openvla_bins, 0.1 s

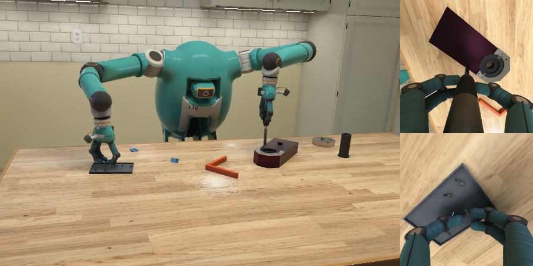R -341 111 1422, 0 94 33, -86 -17 48, 11, tips 0 -14 129, 12 13 131, -12 13 131. L 264 -49 1561, -4 96 29, 3 29 -96, 20, tips 0 21 129, 12 -17 130, -12 -15 130. Base. Camera 527, 4 -96 -28

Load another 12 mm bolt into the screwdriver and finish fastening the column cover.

128 128 128 128 128 128 22 128 128 128 128 128 128 128 128 128 128 129 128 128 128 128 10 128 128 128 128 128 128 128 128 128 128 128 128
